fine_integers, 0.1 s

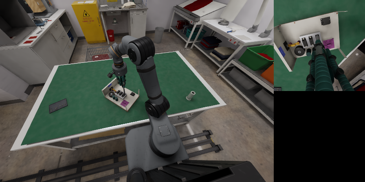R 535 155 184, -2 -1 -100, -27 -96 2, 30. Base. Camera 12 153 772, 58 -13 -80, -22 -98 0
53470,15500,18396,30985,-4187,-267,2973,0,0,0

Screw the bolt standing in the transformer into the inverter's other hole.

53460,15498,18317,30987,-4188,-259,0,0,-1,0
